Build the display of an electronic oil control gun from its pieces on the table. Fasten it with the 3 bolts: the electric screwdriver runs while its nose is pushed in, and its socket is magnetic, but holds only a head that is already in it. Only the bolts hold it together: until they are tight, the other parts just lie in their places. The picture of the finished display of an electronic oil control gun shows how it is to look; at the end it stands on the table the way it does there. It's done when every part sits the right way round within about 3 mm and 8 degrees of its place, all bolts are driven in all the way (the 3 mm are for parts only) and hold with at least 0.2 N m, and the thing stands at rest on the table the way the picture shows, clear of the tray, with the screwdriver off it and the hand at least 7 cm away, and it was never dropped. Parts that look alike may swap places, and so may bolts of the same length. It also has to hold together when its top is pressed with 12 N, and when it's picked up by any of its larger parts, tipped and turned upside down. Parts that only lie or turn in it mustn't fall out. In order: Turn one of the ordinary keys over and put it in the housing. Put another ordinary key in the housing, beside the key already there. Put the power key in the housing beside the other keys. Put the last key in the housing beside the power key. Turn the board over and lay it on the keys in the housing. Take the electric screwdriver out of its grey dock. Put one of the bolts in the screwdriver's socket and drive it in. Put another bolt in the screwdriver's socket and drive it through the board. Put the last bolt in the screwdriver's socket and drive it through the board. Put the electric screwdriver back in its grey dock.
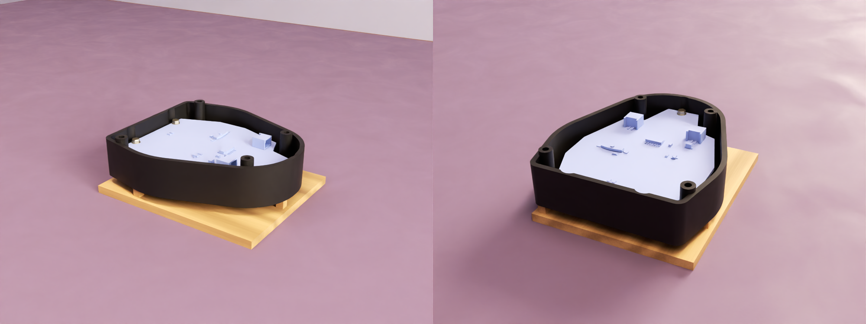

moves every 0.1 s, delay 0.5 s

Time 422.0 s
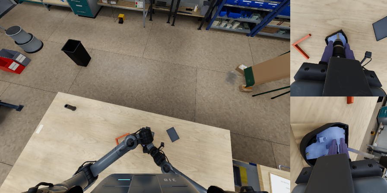C568 R499730243453569555463428559009e587639176 L504694256504599510596499472031e426648204 E500569

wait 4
L500500500
L500501500
L500502500
L500503500
L500504500
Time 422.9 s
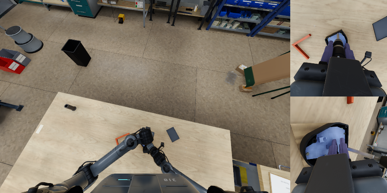C568 R499730243453569555463428559009e587639176 L504694256504599510596499472031e426648204 E500569

L500504500
L500503500
L500502500
R500500500 L500499500
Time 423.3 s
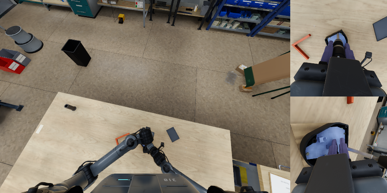C568 R499730243453569555463428559009e587639176 L504695256504599511596499472031e425648204 E500569

hold
hold
hold
hold
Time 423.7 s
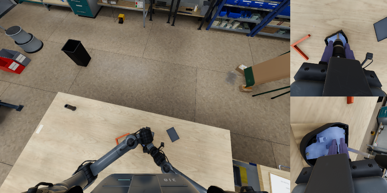C568 R499730243453569554463428559009e587639176 L504697256504599510596499472031e425648204 E500569

hold
hold
hold
hold
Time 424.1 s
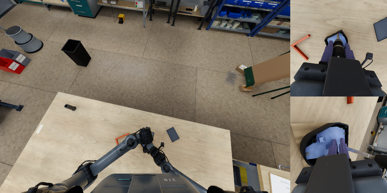C568 R499730243453569554463428559010e587639176 L504697256504599511596499472031e425648204 E500569

hold
hold
hold
hold
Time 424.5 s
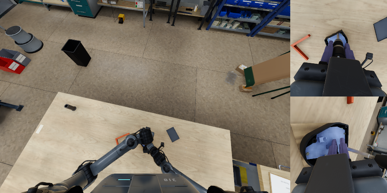C568 R499730243453569554463428559010e587639176 L504697256504599511596499472031e425648204 E500569

hold
hold
hold
hold
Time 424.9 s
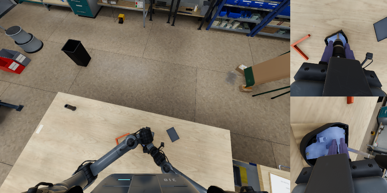C568 R499730243453569554463428559010e587639176 L504697256504599511596499472031e425648204 E500569

hold
hold
hold
hold
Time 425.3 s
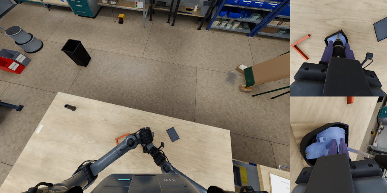C568 R499730243453569554463428559010e587639176 L504697256504599511596499472031e425648204 E500569

hold
hold
hold
hold
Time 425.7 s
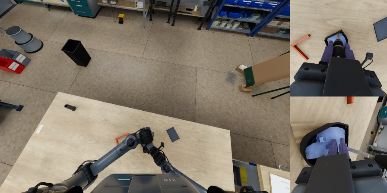C568 R499730243453569554463428559010e587639176 L504697256504599511596499472031e425648204 E500569

hold
hold
hold
hold
